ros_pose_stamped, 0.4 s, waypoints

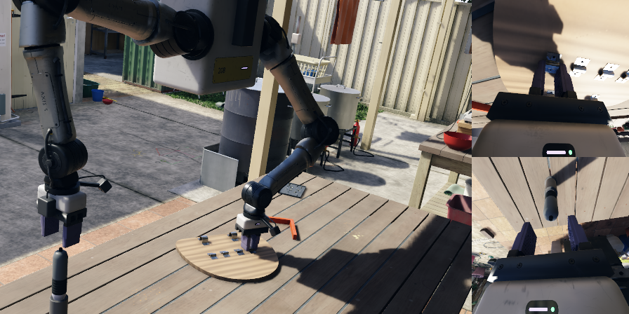R 86 -611 258, 0 0 -100, 100 -3 -1, 57. L 194 63 26, 1 -1 -100, -48 -88 0, 19. Base. Camera 885 -1315 801, -47 83 -30, 84 53 13
right_pose: {position: {x: 0.0861, y: -0.6109, z: 0.2579}, orientation: {x: -0.718, y: -0.696, z: 0.001, w: 0.002}}
right_gripper: {position: 0.0565}
left_pose: {position: {x: 0.1943, y: 0.0631, z: 0.0259}, orientation: {x: 0.969, y: -0.248, z: 0.004, w: 0.002}}
left_gripper: {position: 0.0192}
base: {forward: 0.0000, left: 0.0000, turn_left: 0.000}

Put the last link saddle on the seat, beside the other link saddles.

left_pose: {position: {x: 0.1947, y: 0.0635, z: 0.0262}, orientation: {x: 0.969, y: -0.248, z: -0.001, w: 0.002}}
left_gripper: {position: 0.0342}
base: {forward: -0.0001, left: -0.0003, turn_left: 0.001}
